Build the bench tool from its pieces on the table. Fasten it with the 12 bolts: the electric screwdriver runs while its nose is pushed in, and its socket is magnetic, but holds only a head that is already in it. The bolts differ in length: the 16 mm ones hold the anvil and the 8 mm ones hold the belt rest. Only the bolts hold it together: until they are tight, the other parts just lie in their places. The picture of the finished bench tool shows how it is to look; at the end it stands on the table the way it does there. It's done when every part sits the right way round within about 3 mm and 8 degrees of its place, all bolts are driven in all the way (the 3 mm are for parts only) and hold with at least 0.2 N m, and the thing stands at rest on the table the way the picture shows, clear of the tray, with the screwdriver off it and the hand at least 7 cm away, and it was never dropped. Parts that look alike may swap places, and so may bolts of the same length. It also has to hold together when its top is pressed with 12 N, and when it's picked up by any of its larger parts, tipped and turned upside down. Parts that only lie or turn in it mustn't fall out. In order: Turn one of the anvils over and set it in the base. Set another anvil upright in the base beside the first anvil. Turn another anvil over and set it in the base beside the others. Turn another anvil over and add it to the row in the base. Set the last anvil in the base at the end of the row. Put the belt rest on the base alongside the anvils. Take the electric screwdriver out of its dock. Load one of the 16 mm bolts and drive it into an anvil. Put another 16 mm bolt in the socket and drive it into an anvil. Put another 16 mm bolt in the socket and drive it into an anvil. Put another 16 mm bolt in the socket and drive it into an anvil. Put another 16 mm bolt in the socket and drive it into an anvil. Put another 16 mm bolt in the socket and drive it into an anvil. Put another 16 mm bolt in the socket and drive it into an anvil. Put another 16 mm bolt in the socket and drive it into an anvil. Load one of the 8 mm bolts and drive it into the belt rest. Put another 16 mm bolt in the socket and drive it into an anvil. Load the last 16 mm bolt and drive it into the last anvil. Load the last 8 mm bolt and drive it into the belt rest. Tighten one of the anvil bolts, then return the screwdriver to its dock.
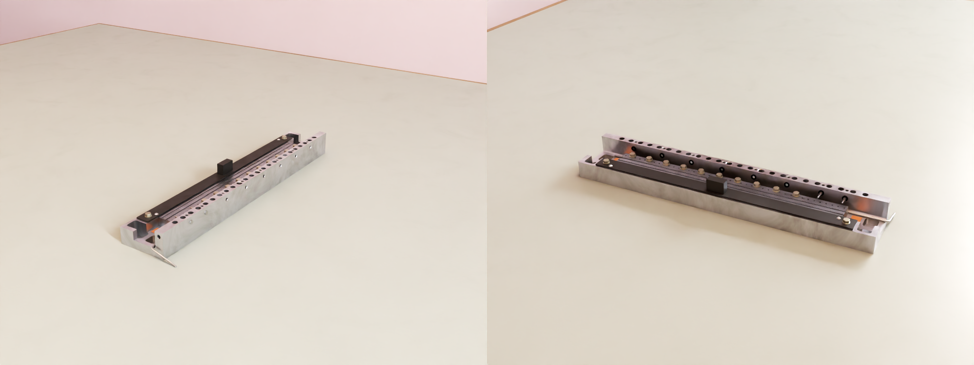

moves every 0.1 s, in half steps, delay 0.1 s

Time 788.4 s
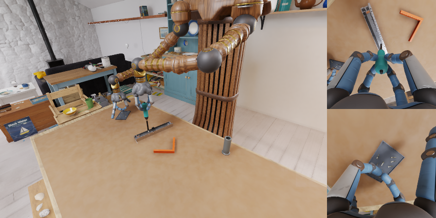C529 R396667558505600499405505531004t500489663i645500659m500512663r354500658e461586638 L460621482500600500582500443029t500524678i525498678m500475678r476498678e549539428

Lt501477486
Lt501477486
Lt501477487
Lt501477487
Lt501477486
Lt501477486
Lt501477486
Lt501477487
Lt501477487
Lt501477486
Lt501477486
Lt501477486
Lt501477486
Lt501477486
Lt501477486
Lt501477486
Lt501477486
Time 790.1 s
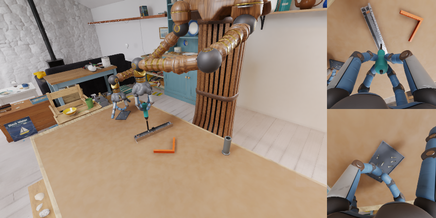C529 R396667558505600499405505531004t500489663i645500659m500512663r354500658e461586638 L460621482500600500582500443029t500524678i525498678m500475678r476499678e549539428

Lt501477486
Lt501477486
Lt501477486
Lt501477486
Lt501477486
Lt501477486
Lt501477486
Lt501477486
L502500500t501477487
L502504500t501477487
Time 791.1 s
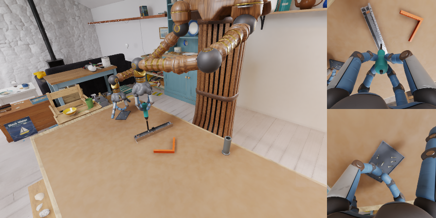C529 R396667558505600499405505531004t500489663i645500659m500512663r354500658e461586638 L460621482500600500582500443029t500524678i525498678m500475678r476499678e549539428

L504504499t501477486
R502498500 L504502499t501477486
L502500500t501477486
L502500500t501477486
L502500502t501477486
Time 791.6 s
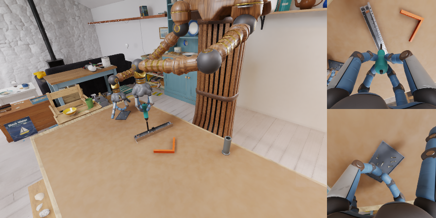C529 R396667558505600499405505531004t500489663i645500659m500512663r354500658e461586638 L460623481500600500582500443029t500524678i525498678m500475678r476499678e549540428

L502500502t501477486
L504500501t501477486
L504500499t501477487
Lt501477487
Lt501477486
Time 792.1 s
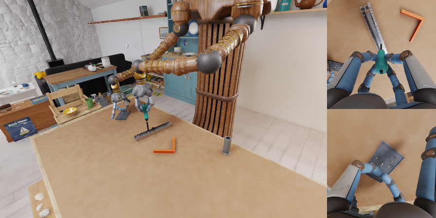C529 R396667558505600499405505531004t500489663i645500659m500512663r354500658e461586638 L460624481500600500582500443029t500524678i525498678m500475678r476499678e549541428

Lt501477486
Lt501477486
Lt501477486
Lt501477486
L504500501t501477486
L504504501t501477487
L504504499t501477487
L502502500t501477486
L502504500t501477486
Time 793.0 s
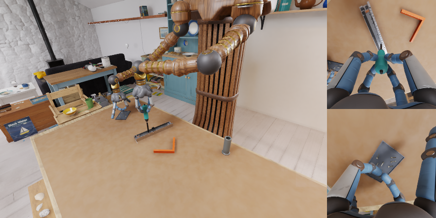C529 R396667558505600499405505531004t500489663i645500659m500512663r354500658e461586638 L460625481500600500582500443029t500524678i525498678m500475678r476499678e549541428

L504504501t501477486
L504504501t501477487
L504506499t501477487m498539473
Lt501477487
L504504499t501477487i454496465
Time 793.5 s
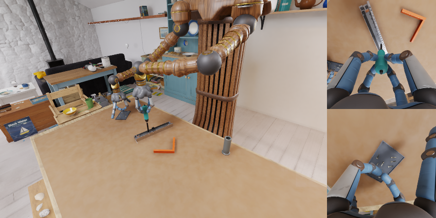C529 R396667558505600498405505531004t500489663i645500659m500512663r354500658e461586638 L460626482500600500582500443029t500524678i525498678m500475678r476499678e549542428

L504506499t501477487
Lt501477487
Lt501477487
Lt501477487
L504506499t501477487
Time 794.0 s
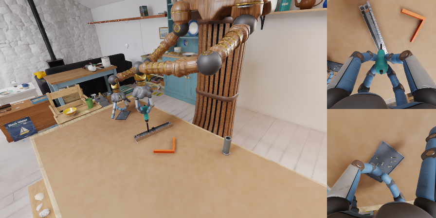C529 R396667558505600498405505531004t500489663i645500659m500512663r354500658e461586638 L460627482500600500582500443029t500524678i525498678m500475678r476498678e549542428

Lt501477487
Lt501477487
Lt501477487
L504506501t501477487
Lt501477487
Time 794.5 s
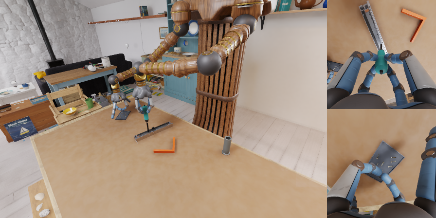C529 R396667558505600498405505531004t500489663i645500659m500512663r354500658e461586638 L460627481500600500582500443029t500524678i525498678m500475678r476499678e549542428

Lt501477487
Lt501477487
L504506499t501477487
Lt501477487
Lt501477487
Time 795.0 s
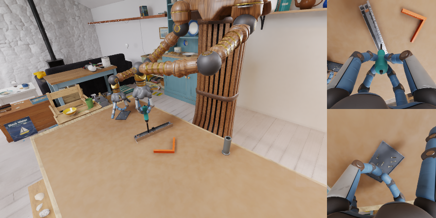C529 R396667558505600498405505531004t500489663i645500659m500512663r354500658e461586638 L460627482500600500582500443029t500524678i525498678m500475678r476499678e549543429

Lt501477487
L504506499t501477487
Lt501477487
Lt501477487
L504506499t501477487
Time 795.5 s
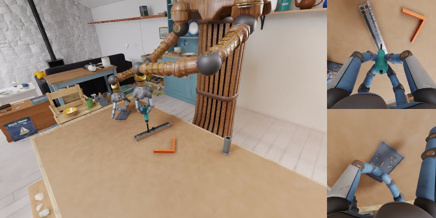C529 R396667558505600498405505531004t500489663i645500659m500512663r354500658e461586638 L460627482500600500582500443029t500524678i525498678m500475678r476499678e549543429

Lt501477487
L504506499t501477487
Lt501477487
L504506499t501477487
Lt501477487
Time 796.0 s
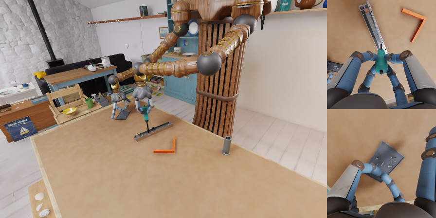C529 R396667558505600498405505531004t500489663i645500659m500512663r354500658e461586638 L460628482500600500582500443029t500524678i525498678m500475678r476499678e549543429

L504506499t501477487
Lt501477487
L504506499t501477487
Lt501477487
L504506499t501477487
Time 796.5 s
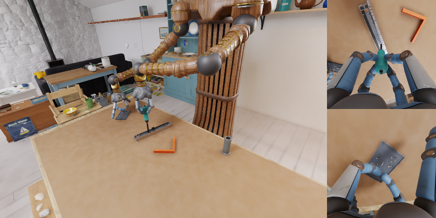C529 R396667558505600498405505531004t500489663i645500659m500512663r354500658e461586638 L460628482500600500582500443029t500524678i525498678m500475678r476499678e549543429

Lt501477487
L504506499t501477487
Lt501477487
L504506499t501477487
Lt501477487
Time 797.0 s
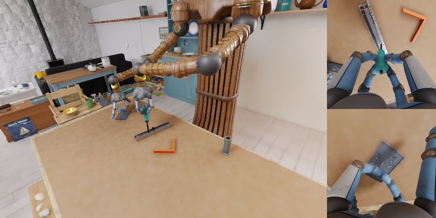C529 R396667558505600498405505531004t500489663i645500659m500512663r354500658e461586638 L460628482500600500582500443029t500524678i525498678m500475678r476499678e549543429

L504506499t501477487
Lt501477487
L504506499t501477487
Lt501477487
L504506499t501477486i454496464
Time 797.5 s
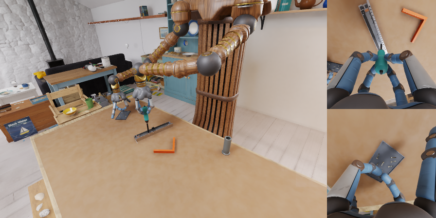C529 R396667558505600498405505531004t500489663i645500659m500512663r354500658e461586638 L460628482500600500582500443029t500524678i524494677m496475678r476502678e549543429

L504506499500502500500t501478487i457509467m512541471r547488463
L504504499i461524470m522536475r538477469
L504504499t501480487i462527469m524536475r538475468
Li462529469m526533478r537472468
L504506501t500479487i463532470m527533478r537470469
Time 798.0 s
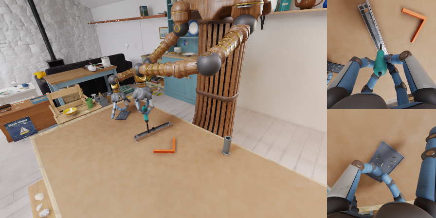C529 R396667558505600499405505531004t500489663i645500659m500512663r354500658e461586638 L460629481500600499582500443021t500522676i517478673m483481674r484514674e549543429

Li462536470m528532477r534469471
Lt500478486i462538468m530531478
Lt499477485i463542469m533528479r530467474
Lt499477485m534529479r529467475
Lt499476484m537528479
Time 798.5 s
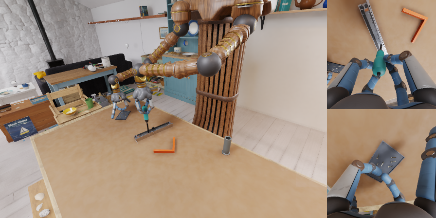C529 R396667558505600499405505531004t500489663i645500659m500512663r354500658e461586638 L460629482500600500583500444017t500521676i515474671m482484673r488515672e549544429

Lt499476483m538528478r528467476e561836693
Lt498475484i465543471m538529478
Lt498476484i464543470m537530477r528467477
Lt498475483m537530476
Lt498475483r527467477
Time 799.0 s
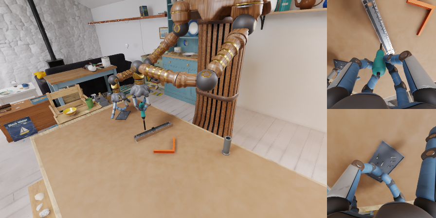C529 R396667559505600498405505531004t500489663i645500659m500512663r354500658e461586638 L455626487496600501579504438017t500520675i516474672m483484673r488514672e551567440

L541528463t498475483m537531475
L519516486t498475483i464544471
L503508497t498475483i465544472r527466478
Lt497475482
Lt497475483
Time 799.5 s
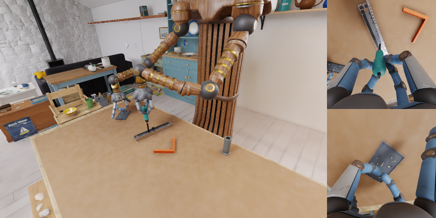C529 R396667558505600499405505531004t500489663i645500659m500512663r354500658e461586638 L460630481499600500582501443016t500520675i515474671m483484673r488514672e558586453

L504506499t497476484m537531475
Lt497476484
L504506501t497476483m537531474
Lt497476483i465544472
L504508501t497476483
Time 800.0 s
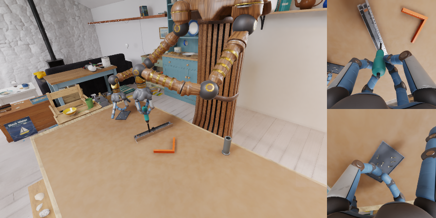C529 R396667558505600499405505531004t500489663i645500659m500512663r354500658e461586638 L460630481500600500582500443016t500520675i516474671m483484673r488514672e557586453

Lt497476483
Lt497475482
Lt496475482
Lt496475482
Lt496475483i466545473
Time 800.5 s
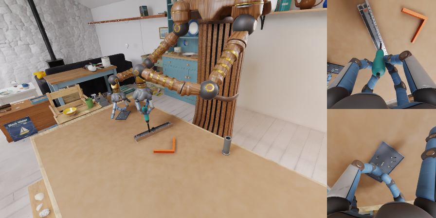C529 R396667558505600498405505531004t500489663i645500659m500512663r354500658e461586638 L460630481500600499582500443016t500520675i516474671m483484673r488513672e557586453

Lt496475483
Lt496475482
Lt496475482
Lt496475482e503538553
Lt496475482
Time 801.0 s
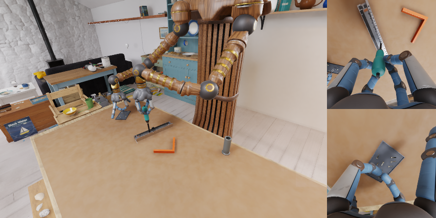C529 R396667558505600499405505531004t500489663i645500659m500512663r354500658e461586638 L460630481500600499582500443016t500520675i516473671m483484673r488513672e557586453

L505510505t496475482m536531474
L502508500t496475482i466546473m536531475
Lt495475482
Lt495475482
L504510501t495475481
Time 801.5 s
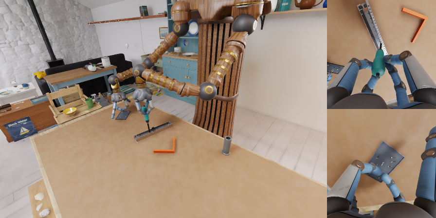C529 R396667558505600498405505531004t500489663i645500659m500512663r354500658e461586638 L460630481500600499582500443015t500519675i516473671m484485672r489513671e558591460

Lt495474481
L504508501t495474481
Lt495474481
Lt495474481
Lt495474481
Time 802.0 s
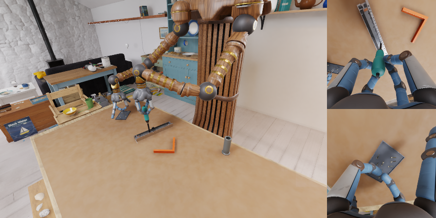C529 R396667558505600498405505531004t500489663i645500659m500512663r354500658e461586638 L460630481500600499582500443015t500519674i516473671m484485672r489513671e558591460

Lt495474481
Lt495474481
Lt495474481
L504508501t495474481m536528477
Lt495474481
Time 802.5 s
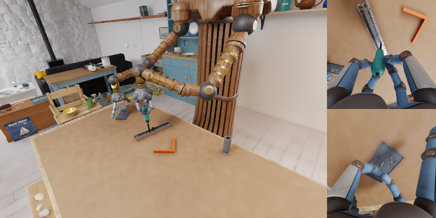C529 R396667558505600498405505531004t500489663i645500659m500512663r354500658e461586638 L460631481500600499582500443012t500519674i516473671m485487671r489512671e558591460

Lt495474480r527468478
Lt495474480
Lt495474480
Lt495474480
Lt495474481
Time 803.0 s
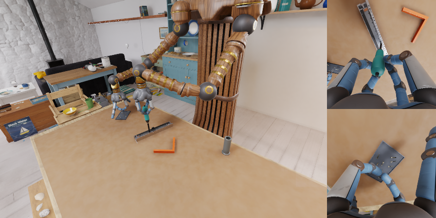C529 R396667558505600498405505531004t500489663i645500659m500512663r354500658e461586638 L460631481500600499582500443012t500519674i516473671m485487671r489512671e558591460

Lt495474481r527468479
Lt495474481
Lt495473481
Lt495473481
Lt495473481i465546473e500530549
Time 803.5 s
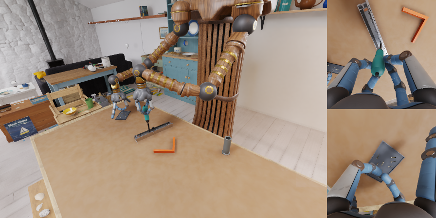C529 R396667558505600498405505531004t500489663i645500659m500512663r354500658e461586638 L460631481500600499582500443012t500519674i516473671m485487671r489512671e558591460

Lt495473481m535527478
Lt495473480
L504510499t500477485i466527477m515527479r529488477
hold
Lr529488478
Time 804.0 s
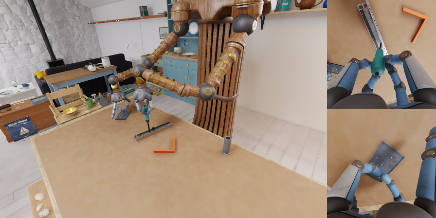C529 R396667558505600498405505531004t500489663i645500659m500512663r354500658e461586638 L460631481500600500582500443012t500520674i516473671m485488671r489512671e558595466

Li468527478m516526481
L505510503i469527479
hold
hold
Lm517524482r530486477
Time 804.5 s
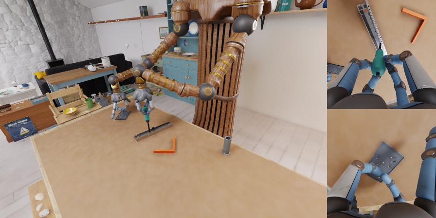C529 R396667558505600498405505531004t500489663i645500659m500512663r354500658e461586638 L460631481500600499582499443011t500520675i514473670m484490670r489513671e558594466

hold
Li470528480
Lt500475484
Lm517523483
hold
